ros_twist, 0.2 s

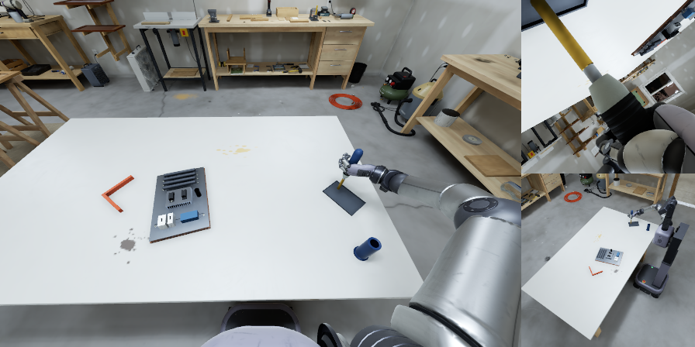R 629 -341 907, 99 9 -9, -11 98 -18, 0, tips 14 55 98, 18 60 105, 4 32 101, -10 44 100. Base. Head 0 50. Camera 128 -2 1407, 65 0 -76, 0 -100 0

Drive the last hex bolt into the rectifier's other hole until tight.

twist: {linear: {x: 0.018, y: -0.026, z: 0.002}, angular: {x: 0.01, y: 0.00, z: -0.67}}
gripper: {position: 0.000}
thumb: {thumb_x: 0.000, thumb_y: 0.000, thumb_z: 0.000}
index: {index_x: 0.000, index_y: 0.000, index_z: 0.000}
middle: {middle_x: 0.000, middle_y: 0.002, middle_z: 0.005}
ring: {ring_x: 0.000, ring_y: 0.000, ring_z: 0.000}
cmd_vel: {linear: {x: 0.000, y: 0.000}, angular: {z: 0.00}}
head: {pan: 0.00, tilt: 0.00}
